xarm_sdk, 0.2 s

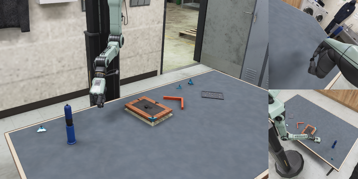R 422 -309 76, 6 0 -100, 70 -72 4, 9, tips 22 36 128, 24 75 130, 8 53 78, -13 51 69. Base. Camera 1615 -898 836, -74 51 -44, 56 83 1
arm.set_servo_cartesian([422.1, -308.7, 75.6, 177.7, -2.4, 44.2])
arm.set_gripper_position(69)
arm.move_thumb(22.2, 35.7, 128.4)
arm.move_index(23.6, 75.2, 130.1)
arm.move_middle(8.2, 53.0, 77.7)
arm.move_ring(-13.5, 50.6, 69.2)
base.move(0.0, 0.0, 0.0)

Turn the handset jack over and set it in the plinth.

arm.set_servo_cartesian([422.6, -291.8, 77.5, 178.3, -2.9, 53.7])
arm.set_gripper_position(44)
arm.move_thumb(22.2, 37.5, 127.0)
arm.move_index(23.6, 71.6, 128.6)
arm.move_middle(8.2, 53.0, 77.6)
arm.move_ring(-13.5, 50.7, 69.1)
base.move(-0.2, 0.0, 0.0)
